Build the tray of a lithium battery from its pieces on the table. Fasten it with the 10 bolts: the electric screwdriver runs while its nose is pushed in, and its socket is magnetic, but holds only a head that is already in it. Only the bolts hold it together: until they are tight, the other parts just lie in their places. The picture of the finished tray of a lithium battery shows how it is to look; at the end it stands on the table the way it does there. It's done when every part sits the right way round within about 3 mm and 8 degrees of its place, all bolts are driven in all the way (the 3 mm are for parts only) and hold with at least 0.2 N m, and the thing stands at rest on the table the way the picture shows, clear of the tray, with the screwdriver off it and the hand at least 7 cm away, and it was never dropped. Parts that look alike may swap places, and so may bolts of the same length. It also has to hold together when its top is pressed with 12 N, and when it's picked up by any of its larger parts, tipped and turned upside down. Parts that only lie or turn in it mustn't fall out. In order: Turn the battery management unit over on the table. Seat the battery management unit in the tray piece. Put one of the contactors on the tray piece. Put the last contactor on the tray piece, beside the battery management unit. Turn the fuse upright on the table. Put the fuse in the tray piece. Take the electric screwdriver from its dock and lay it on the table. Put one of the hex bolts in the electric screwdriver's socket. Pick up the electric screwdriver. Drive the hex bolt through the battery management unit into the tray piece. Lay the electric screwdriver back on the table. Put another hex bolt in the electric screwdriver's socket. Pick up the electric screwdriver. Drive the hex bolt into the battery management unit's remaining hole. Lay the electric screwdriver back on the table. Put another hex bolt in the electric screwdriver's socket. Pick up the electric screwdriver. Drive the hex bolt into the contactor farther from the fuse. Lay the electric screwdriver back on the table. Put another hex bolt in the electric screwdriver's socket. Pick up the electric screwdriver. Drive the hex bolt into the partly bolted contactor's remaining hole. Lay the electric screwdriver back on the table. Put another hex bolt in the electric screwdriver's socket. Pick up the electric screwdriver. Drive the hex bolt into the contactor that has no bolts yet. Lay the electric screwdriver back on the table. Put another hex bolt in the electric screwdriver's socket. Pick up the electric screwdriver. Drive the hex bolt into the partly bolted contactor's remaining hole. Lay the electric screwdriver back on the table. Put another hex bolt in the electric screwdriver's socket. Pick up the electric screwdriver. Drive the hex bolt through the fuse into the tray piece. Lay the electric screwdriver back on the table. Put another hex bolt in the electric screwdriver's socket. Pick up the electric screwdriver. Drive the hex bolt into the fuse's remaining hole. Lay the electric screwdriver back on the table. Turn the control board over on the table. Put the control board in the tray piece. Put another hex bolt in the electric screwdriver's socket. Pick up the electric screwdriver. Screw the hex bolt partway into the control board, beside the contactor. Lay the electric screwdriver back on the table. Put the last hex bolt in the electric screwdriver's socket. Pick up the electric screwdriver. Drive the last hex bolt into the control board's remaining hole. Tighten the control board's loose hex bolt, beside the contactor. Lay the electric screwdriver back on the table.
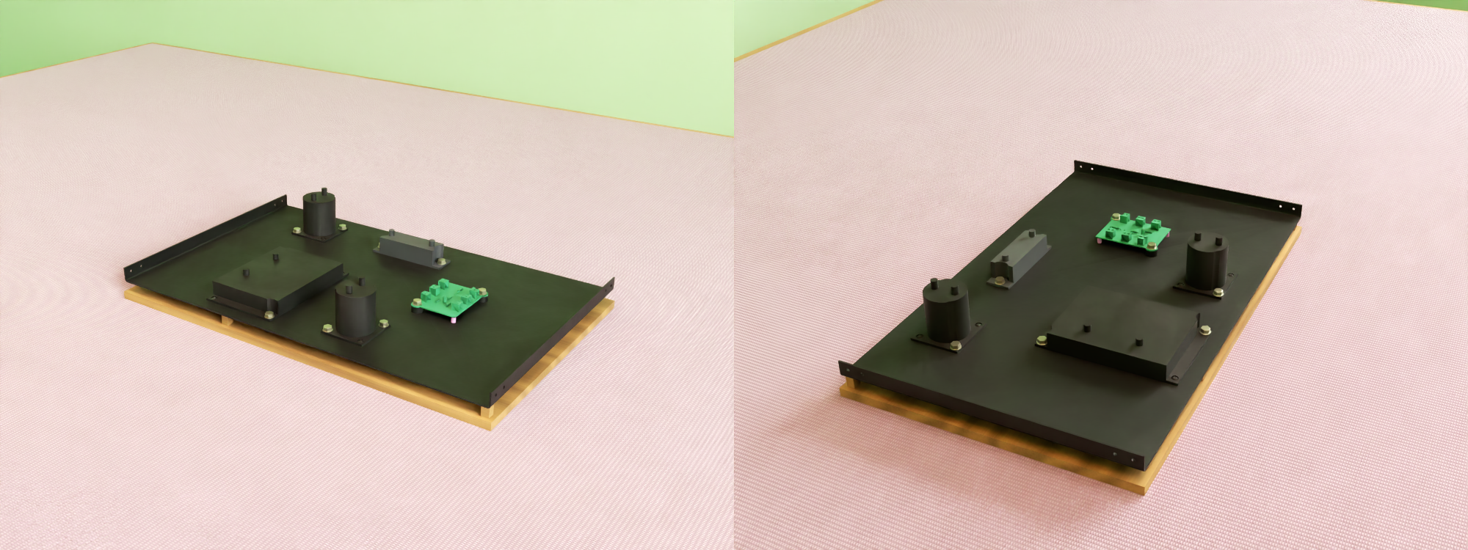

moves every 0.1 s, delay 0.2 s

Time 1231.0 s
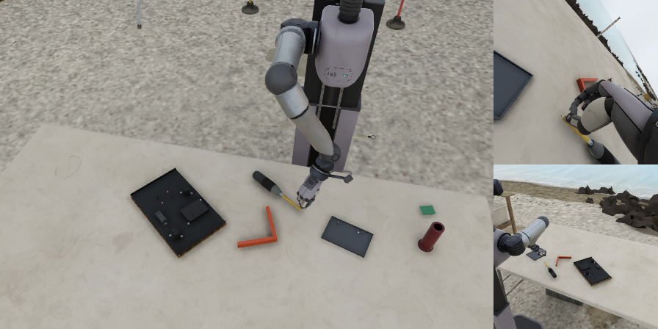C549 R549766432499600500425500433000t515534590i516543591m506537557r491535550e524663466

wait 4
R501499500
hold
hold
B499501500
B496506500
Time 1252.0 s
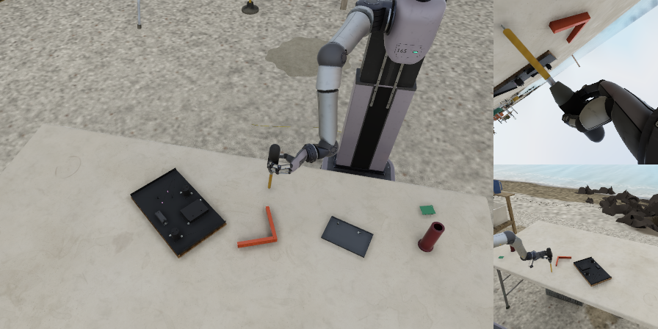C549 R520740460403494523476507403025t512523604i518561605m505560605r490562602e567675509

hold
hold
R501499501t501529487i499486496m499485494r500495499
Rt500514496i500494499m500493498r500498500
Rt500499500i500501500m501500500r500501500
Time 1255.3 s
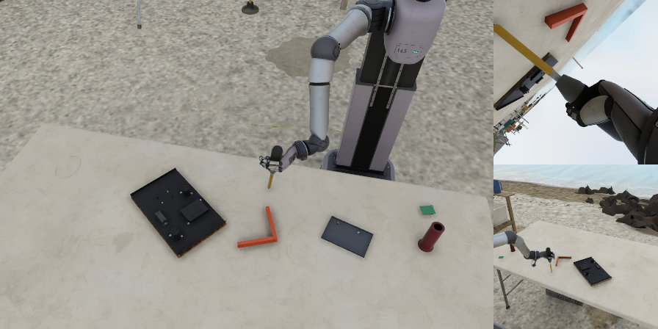C549 R512741460403510523477502403000t513538600i518543604m504540602r490541602e562672513

Rr500498499
Rt504524486r500501501
Ri498480489
hold
Rt504523487r500498499
hold
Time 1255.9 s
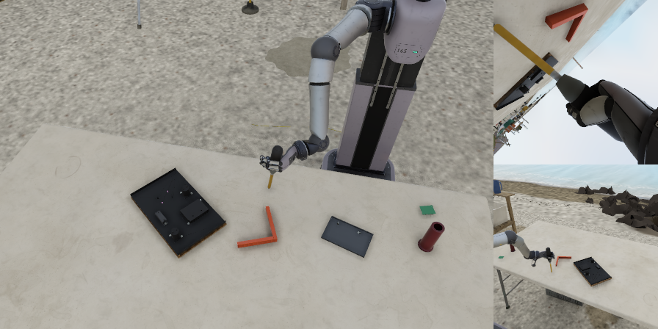C549 R512741460403510523477503403000t513538601i517543604m505539602r490539601e562671513

hold
Ri498479488
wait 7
Rr500499500
Ri498479488
hold
Rt504523488
Rr501498499
hold
hold
Rr500499500
hold
Ri498478487
Rr500498499
hold
hold
R501498501
R501488500
R501473499
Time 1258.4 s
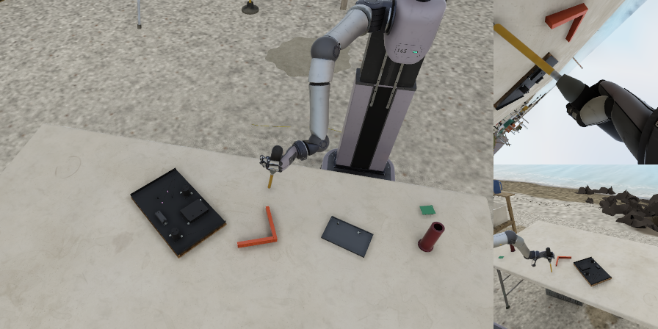C549 R512741460403510523477503403000t513538601i518542604m505539602r490538601e562671513

R501460500t505523488
R502454502
R501453503e490465516
R500454501
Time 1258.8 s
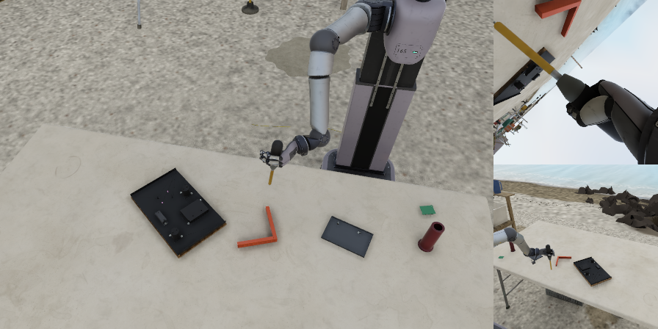C549 R512730460403510523477503403000t513538601i518542604m505539602r490538601e560662515

R500464500
R501478500
hold
hold
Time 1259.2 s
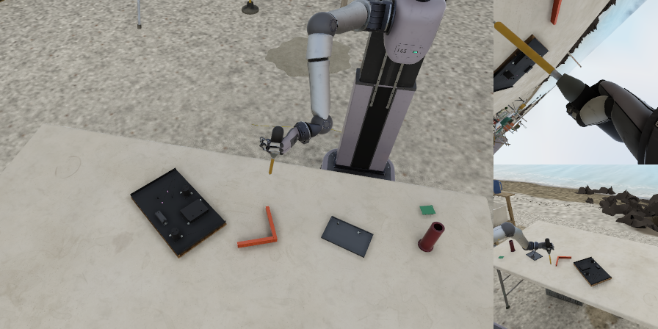C549 R512718460403510523477503403000t513537601i518542604m505539602r490538601e558654519

hold
hold
Rt504522488
B501499500
Ri498478486 B503493500
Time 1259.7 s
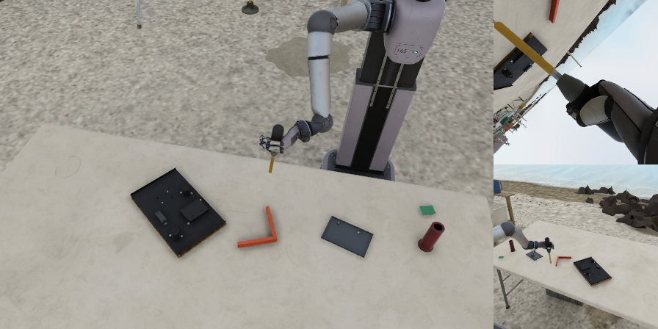C549 R512718460403510523477503403000t513537601i518542604m505539602r490538601e558653519

B506484500
B510475500
Ri498478487 B513466500
R498500500 B516458501
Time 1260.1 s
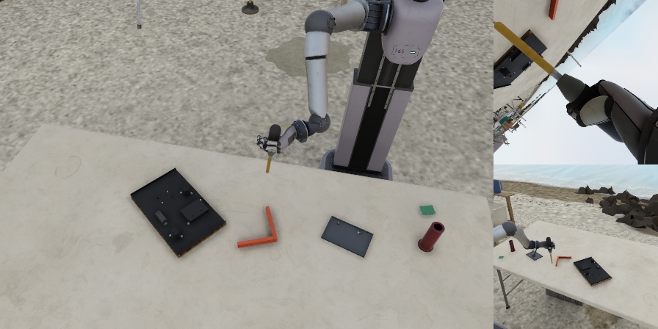C549 R506717459403509523477502403000t513537601i518542603m505539602r490538601e552653518

R499499500500500499500 B519452501
B522447501
Rr500499500 B523442500
Ri498477486 B524439500
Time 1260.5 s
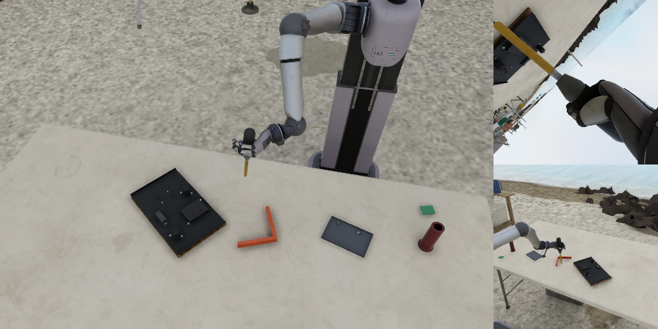C549 R484718455403510523477503403000t513538601i518542604m505539602r490538601e530653515

B525438501
Rt505522489 B525438501
B524439501
R503498501 B523442501
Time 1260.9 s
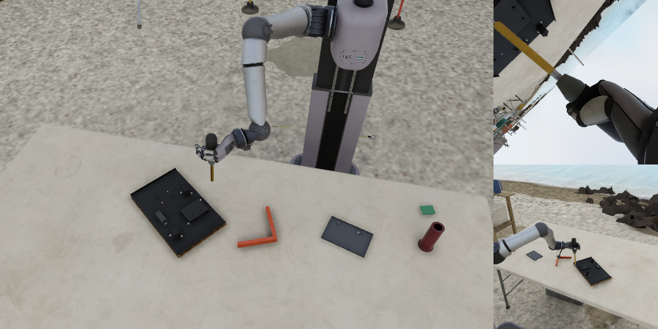C549 R455718450403510523477503403000t513537601i518542604m505539602r489538601e501653510

B522446500
B520451500
B517457501
B514465501
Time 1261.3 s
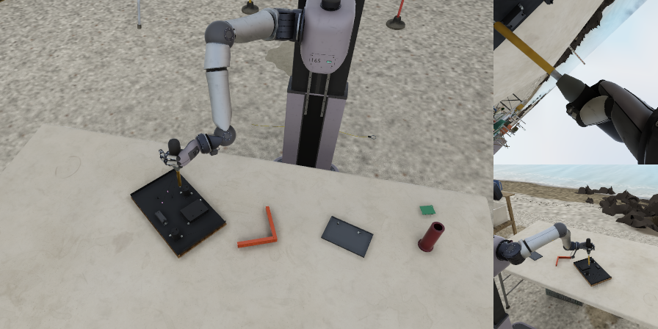C549 R429718446403510523477503403000t513537601i518542604m505539602r490538601e476653505

B510474500
B507483500
B503491500
hold
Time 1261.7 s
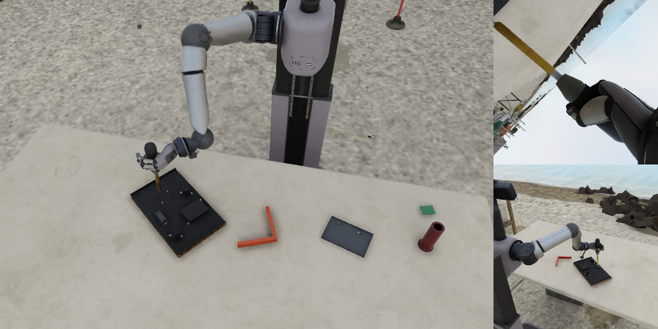C549 R416718444403510523477503403000t513537601i518542604m505539602r490538601e463653503

hold
hold
hold
hold
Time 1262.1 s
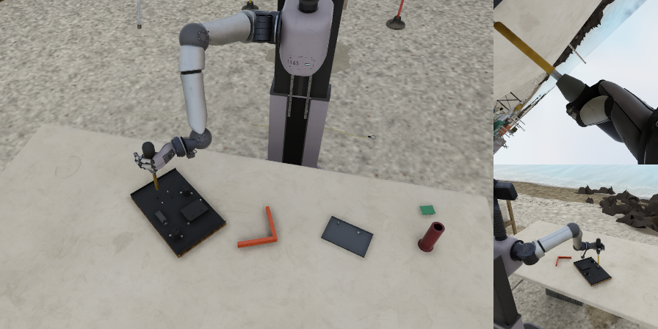C549 R416718444403510523477503403000t513537601i518542604m505539602r490538601e462653503

hold
Rt504522489
hold
hold
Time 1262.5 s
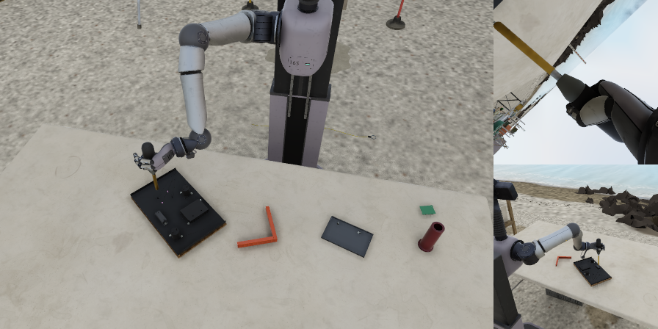C549 R416718444403510523477503403000t513537601i518542604m505539602r490538601e462653503

hold
Ri498477485
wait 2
R505499502499500499500
R518504506497500497500
R532509512495500494500
R541512517494500492500
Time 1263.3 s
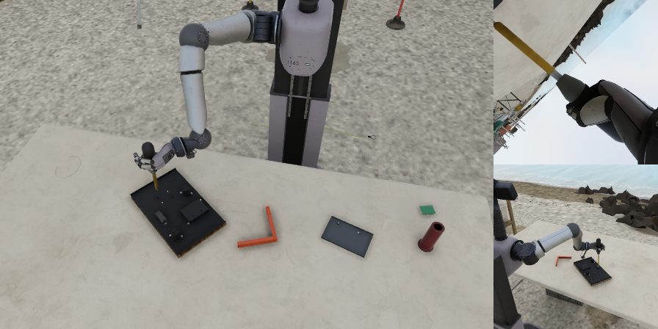C549 R416718444403510523477502403000t513537601i518541603m505538602r490538601e462653503

R541512518494500492500
R528508513
R515503507
R505500503499500499500
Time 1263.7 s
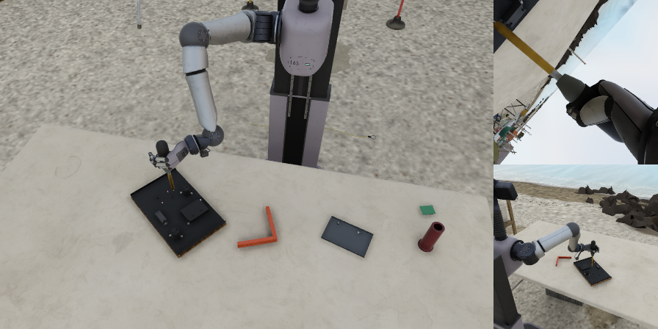C549 R429723449404520521478498402000t513537601i518541603m505538602r490538601e462652503

hold
hold
hold
hold
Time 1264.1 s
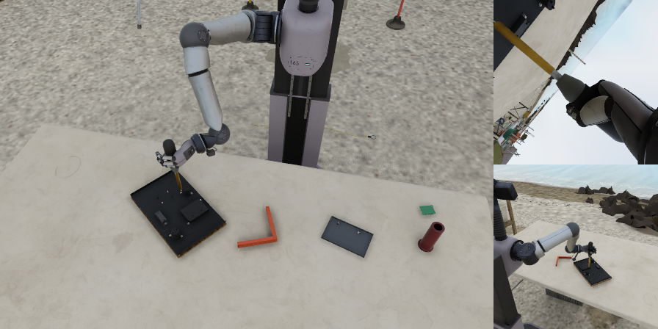C549 R431724450404521521478497402000t513537601i518541603m505538602r490538601e462652503

hold
hold
hold
hold
Rt505521489
hold
hold
hold
Rt504521490
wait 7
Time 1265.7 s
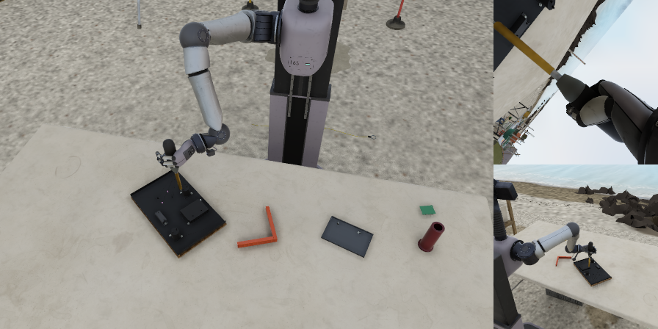C549 R431724450404521521478497402000t513536601i518541603m504538602r490538601e462652503

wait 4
R500498499
R491498493500500500500i498477485
R480499487
R471500482e497511499
R469501481500500500500
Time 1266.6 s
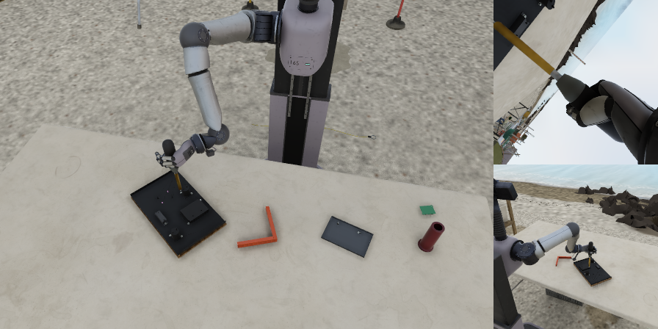C549 R429724449404521521478497403000t513536601i518541603m504538602r490538601e462653503

R469500482500500501500
R471500484
R475503486
R479507488500500500500
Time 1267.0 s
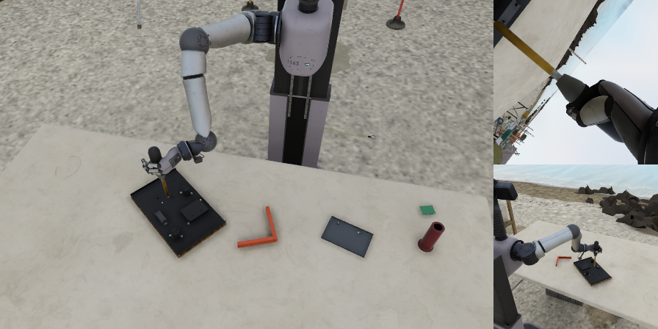C549 R418725442404520522477497403000t513536601i518541603m504538602r490538601e462658502

R485513492
R491517495
R496521499
R500522501
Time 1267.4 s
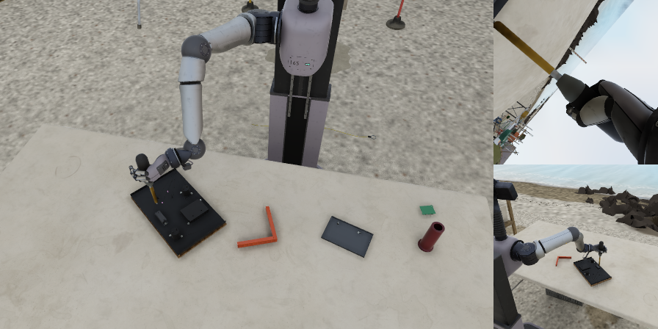C549 R410728438404519522477498403000t513536601i518541603m504538602r490538601e463664499

R501516502
hold
Rt505522489
hold
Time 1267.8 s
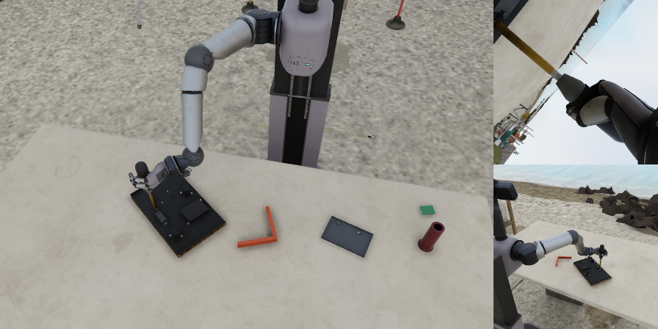C549 R410736438404519522477498403000t513536601i518541603m504538602r490538601e465669498

hold
Rr501498499
hold
R501498500
R501500500
R501501500
